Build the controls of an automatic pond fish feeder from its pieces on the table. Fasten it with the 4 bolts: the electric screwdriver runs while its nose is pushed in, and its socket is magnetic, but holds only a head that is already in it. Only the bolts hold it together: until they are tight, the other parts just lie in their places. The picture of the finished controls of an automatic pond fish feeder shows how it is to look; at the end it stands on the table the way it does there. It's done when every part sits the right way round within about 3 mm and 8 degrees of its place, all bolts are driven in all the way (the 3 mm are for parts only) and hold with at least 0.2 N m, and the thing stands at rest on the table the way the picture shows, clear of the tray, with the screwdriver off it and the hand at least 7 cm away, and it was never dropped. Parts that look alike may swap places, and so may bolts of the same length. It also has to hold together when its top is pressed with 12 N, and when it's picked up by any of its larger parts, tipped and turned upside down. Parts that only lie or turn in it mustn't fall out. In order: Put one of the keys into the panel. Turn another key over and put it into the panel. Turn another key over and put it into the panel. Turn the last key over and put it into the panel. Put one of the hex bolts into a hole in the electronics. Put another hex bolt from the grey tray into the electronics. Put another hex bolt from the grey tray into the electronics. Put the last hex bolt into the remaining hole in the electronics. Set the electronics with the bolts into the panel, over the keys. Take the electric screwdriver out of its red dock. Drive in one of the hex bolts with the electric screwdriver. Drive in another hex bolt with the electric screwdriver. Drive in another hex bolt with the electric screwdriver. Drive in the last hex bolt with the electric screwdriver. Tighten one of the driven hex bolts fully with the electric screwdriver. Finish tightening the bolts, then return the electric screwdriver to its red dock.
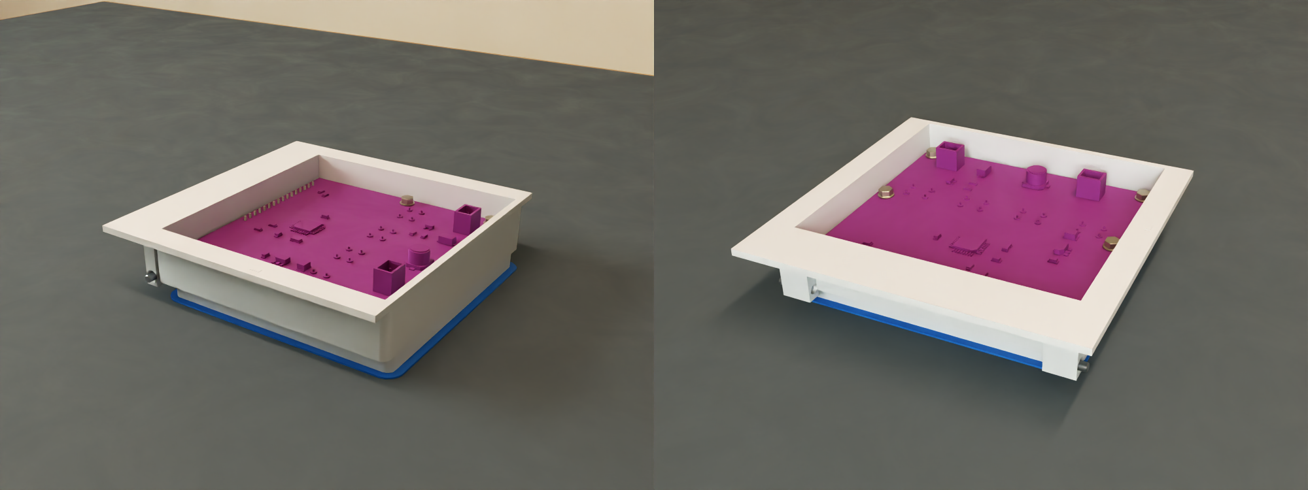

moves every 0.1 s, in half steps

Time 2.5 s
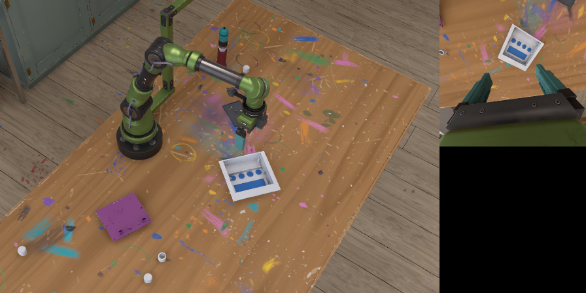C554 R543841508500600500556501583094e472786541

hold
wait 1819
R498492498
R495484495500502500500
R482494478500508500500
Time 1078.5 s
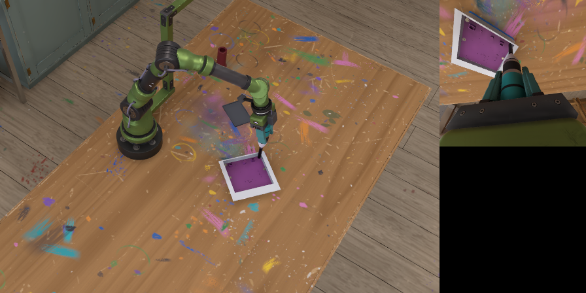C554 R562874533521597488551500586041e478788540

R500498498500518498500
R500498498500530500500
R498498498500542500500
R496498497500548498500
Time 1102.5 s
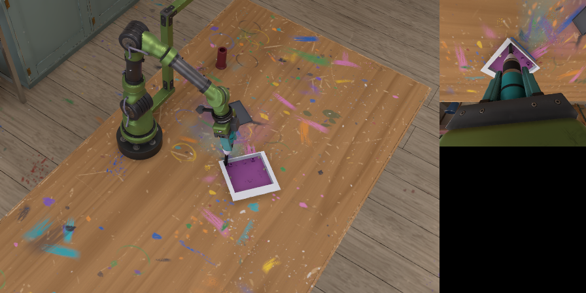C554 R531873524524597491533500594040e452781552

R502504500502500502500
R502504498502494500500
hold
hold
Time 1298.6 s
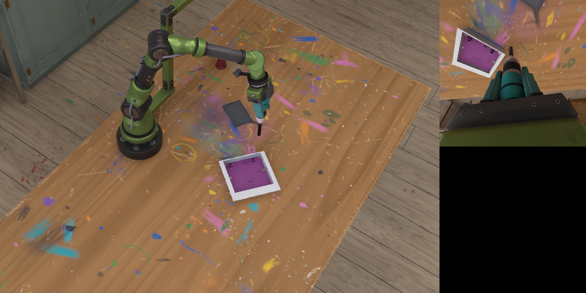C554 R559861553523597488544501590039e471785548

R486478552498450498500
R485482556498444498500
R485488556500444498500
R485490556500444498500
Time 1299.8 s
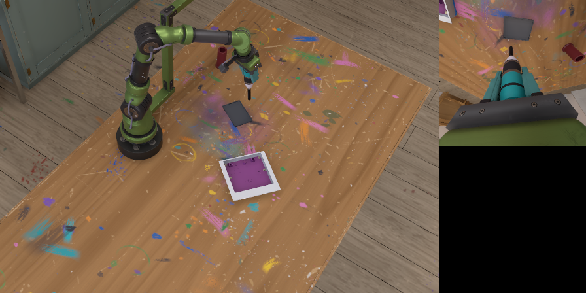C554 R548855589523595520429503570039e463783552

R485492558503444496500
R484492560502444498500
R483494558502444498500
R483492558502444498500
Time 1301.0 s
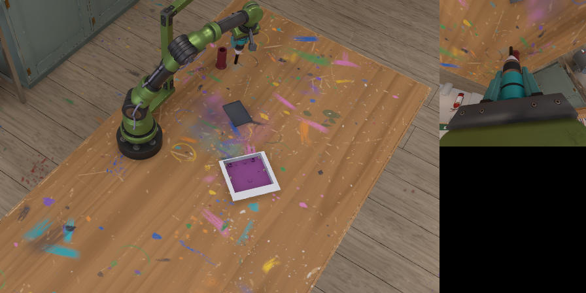C554 R537851628487593534412505453039e490793553

R478498571501458504500
R480502572500472508500
R483504568500484508500
R484504560498492508500
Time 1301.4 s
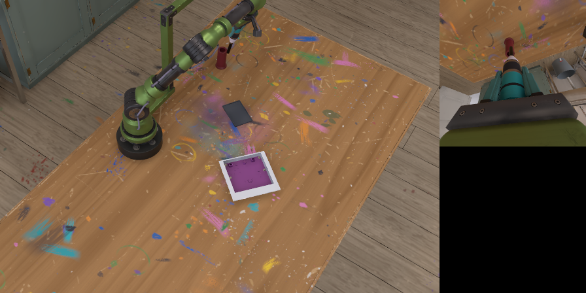C554 R533852644474592529425500433039e500802565

R487504548498498508500
R491506535499500506500
R497502518
R501500506
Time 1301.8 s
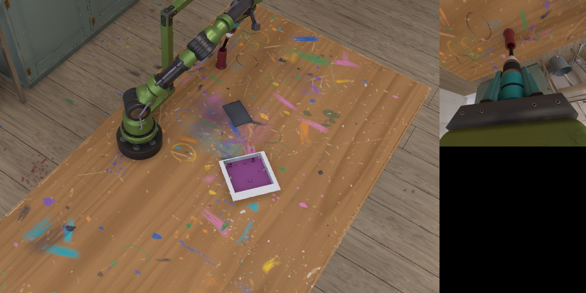C554 R531853651470591528426496433039e503806572

hold
R500498500500500502500
hold
hold
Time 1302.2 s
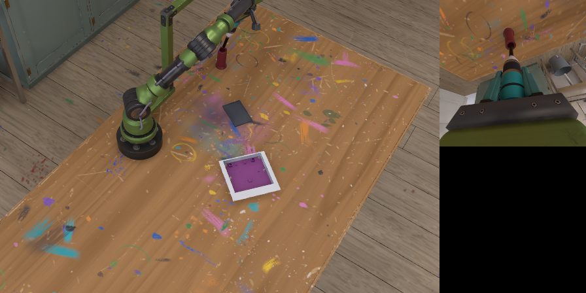C554 R531853652470591528426496433039e503807572

R500498500
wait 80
R500500500
R498506502
R495516503498500498500
R493522505497500495500
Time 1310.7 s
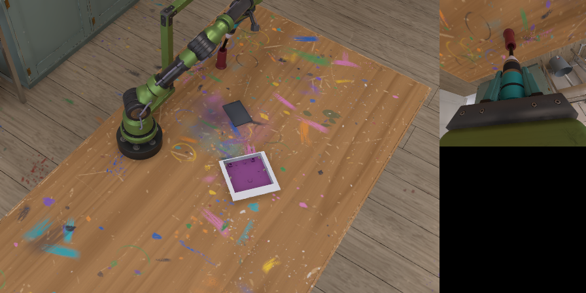C554 R530855652470591527426496433039e503807572

R493522507495500495500
R490522508495500493500
R490522510493500493500
R490522510494500491500
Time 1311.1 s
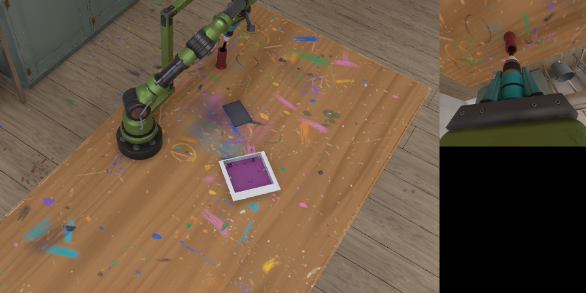C554 R528861654475594523426497433039e502806574

R490520510492500490500
R488520508492500490500
R488520510492500490500
R490522508494500491500
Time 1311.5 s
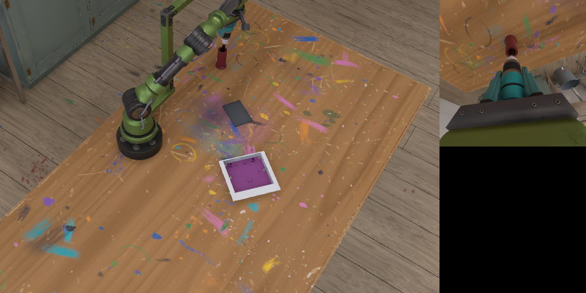C554 R526867656483597517426499433039e500806577

R492524509495500493500
R495526503495500495500
R496526501495500495500e507508503
R496528499497500495500
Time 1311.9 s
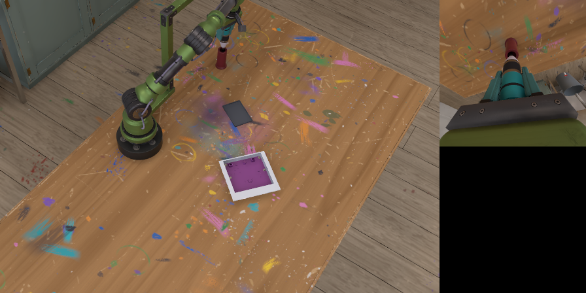C554 R525873657487598514426500433039e500806578

R496530499498500498500e513512496
R496526499
R498520500
R500514500
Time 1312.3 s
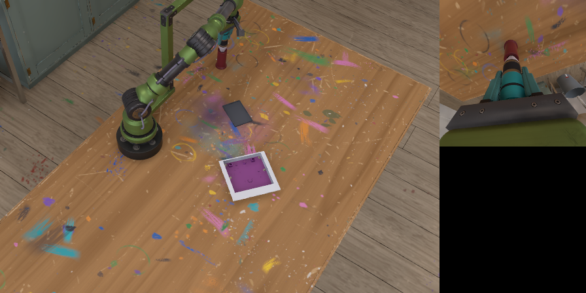C554 R524878657488598513426500433039e502808578

R500512498
hold
hold
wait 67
R498502498498500500525
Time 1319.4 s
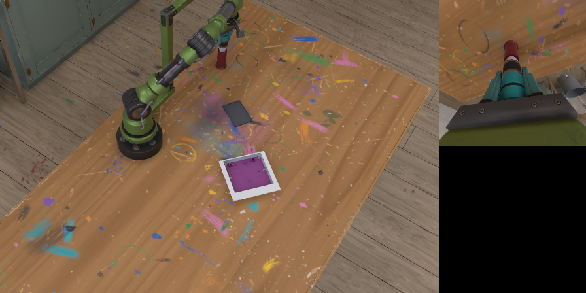C554 R524879657488598514426500433039e503809578

hold
hold
hold
hold
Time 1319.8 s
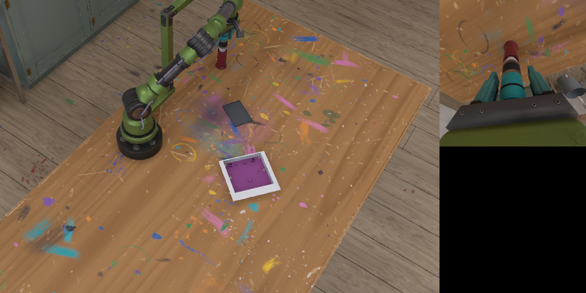C554 R524880657488598514426500433064e503809578

hold
R502498498
R507490493
R515482485
R526478470
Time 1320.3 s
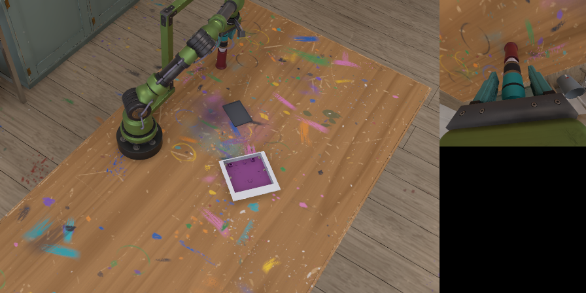C554 R525878655488598513426500433064e502808577

R537476458
R542474453
R544476451
R544478451
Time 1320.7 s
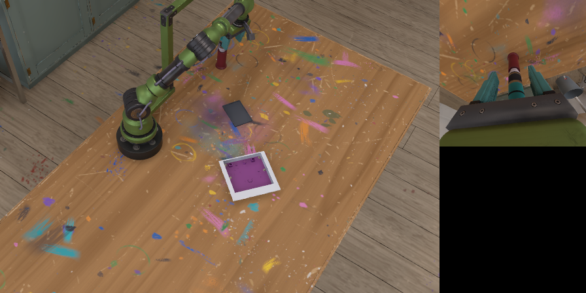C554 R534872646488598513426500433064e503806571

R539480459
R528486469
R518492479
hold
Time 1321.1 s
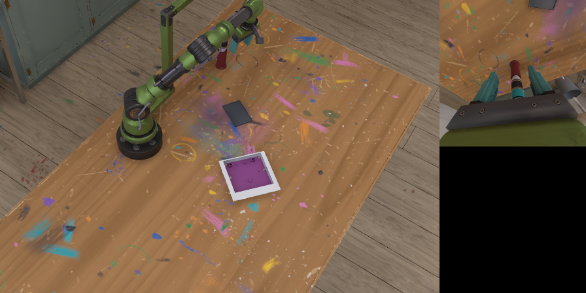C554 R541869638488598513426500433064e503805567

hold
R500500500
hold
hold
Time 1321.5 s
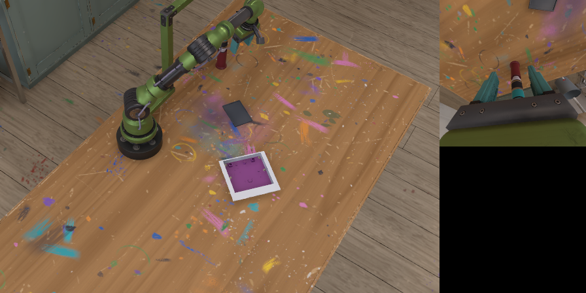C554 R541869638488598513426500433064e503805567

hold
hold
hold
hold
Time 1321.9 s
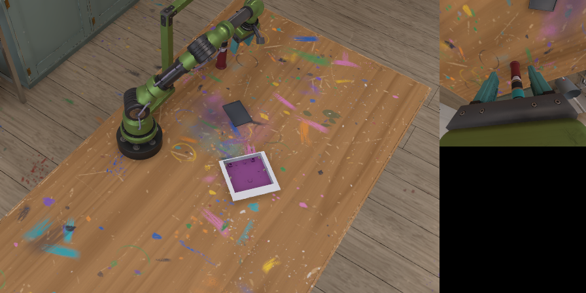C554 R541869638488598513426500433064e503805567

done
